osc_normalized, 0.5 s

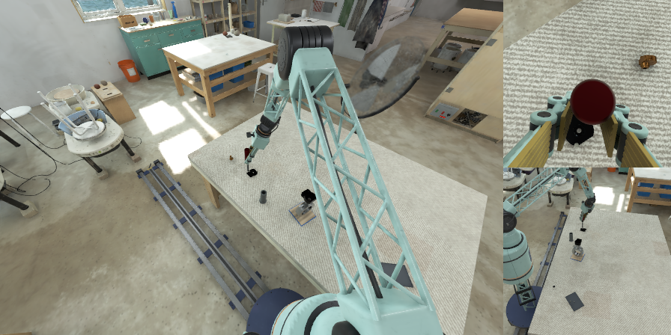R 836 419 147, -7 37 -93, 98 20 0, 34. Base. Head 12 50. Camera 55 226 1014, 63 13 -77, 21 -98 0

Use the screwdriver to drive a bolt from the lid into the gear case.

[-0.006, 0.006, 0.055, 0.000, 0.000, 0.000, 0.77, 0.000, 0.000, 0.000, 0.000, 0.000]
